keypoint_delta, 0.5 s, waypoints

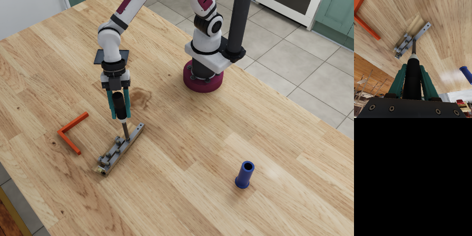R -178 746 572, 4 91 -40, 99 0 11, 34. Camera 940, 0 80 60, 100 0 0

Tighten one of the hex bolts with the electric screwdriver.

R500503501514501501486501498
